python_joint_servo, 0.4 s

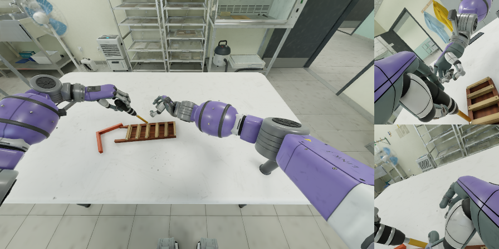R joints 87 12 -85 71 23 -17 115, 610 173 897, 2 87 -49, 100 -2 0, 29, tips 16 17 107, 16 78 107, 6 43 74, -10 40 66. L joints 63 48 -21 74 110 -73 -74, 569 269 947, 25 -38 -89, -30 84 -44, 22, tips 15 -25 124, 24 -62 125, 6 -61 126, -10 -43 56. Torso joints 430. Base. Head 0 50. Camera 164 0 1308, 64 0 -77, 0 -100 0
right.servo_j([1.517, 0.218, -1.484, 1.238, 0.405, -0.296, 2.014])
right.gripper.move(0.029)
right.move_thumb(0.016, 0.017, 0.107)
right.move_index(0.016, 0.078, 0.107)
right.move_middle(0.006, 0.043, 0.074)
right.move_ring(-0.010, 0.040, 0.066)
left.servo_j([1.102, 0.843, -0.363, 1.284, 1.911, -1.266, -1.287])
left.gripper.move(0.022)
left.move_thumb(0.015, -0.025, 0.124)
left.move_index(0.024, -0.062, 0.125)
left.move_middle(0.006, -0.061, 0.126)
left.move_ring(-0.010, -0.043, 0.056)
torso.move(0.430)
base.move(0.000, 0.000, 0.000)
head.move(0.000, 0.873)

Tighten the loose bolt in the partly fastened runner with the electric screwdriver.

right.servo_j([1.515, 0.218, -1.483, 1.237, 0.404, -0.295, 2.014])
right.move_thumb(0.016, 0.016, 0.107)
right.move_index(0.016, 0.077, 0.108)
right.move_middle(0.006, 0.044, 0.074)
left.servo_j([1.149, 0.893, -0.455, 1.426, 1.832, -1.247, -1.095])
left.gripper.move(0.007)
left.move_thumb(0.016, -0.047, 0.118)
left.move_index(0.022, -0.054, 0.122)
left.move_middle(0.005, -0.050, 0.121)
